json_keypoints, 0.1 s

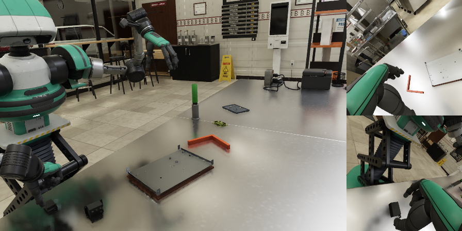R 385 -188 52, -9 10 -99, -66 74 14, 35, tips 14 13 124, 15 82 125, 7 43 74, -10 41 66, -21 39 60. L 462 322 352, 0 0 -100, -100 0 0, 96, tips 15 12 123, 21 -106 124, 4 -106 125, -13 -107 122, -28 -104 102. Base. Camera 1054 -490 484, -52 79 -32, 84 54 -6
{"right": {"points": [396.0, -199.8, 171.3, 402.7, -208.2, 48.7, 366.7, -167.6, 56.2], "thumb": [14.5, 12.7, 124.4], "index": [15.0, 81.6, 125.0], "middle": [6.6, 43.3, 74.2], "ring": [-9.6, 40.5, 65.7], "little": [-21.3, 38.8, 59.8]}, "left": {"points": [462.2, 322.4, 472.0, 404.0, 322.4, 352.1, 520.0, 322.5, 351.9], "thumb": [15.0, 12.0, 123.1], "index": [21.1, -105.7, 124.2], "middle": [4.0, -106.2, 125.3], "ring": [-12.6, -106.9, 121.5], "little": [-28.2, -104.4, 102.2]}, "base": [0.0, 0.0, 0.000]}

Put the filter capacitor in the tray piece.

{"right": {"points": [389.3, -200.5, 171.2, 405.3, -203.8, 49.1, 360.1, -171.5, 55.0], "thumb": [14.6, 12.4, 124.4], "index": [15.0, 81.2, 125.0], "middle": [6.6, 43.5, 73.4], "ring": [-9.7, 41.0, 65.5], "little": [-20.8, 38.9, 59.7]}, "left": {"points": [462.3, 322.6, 472.0, 404.1, 322.6, 352.1, 520.1, 322.6, 351.9]}}
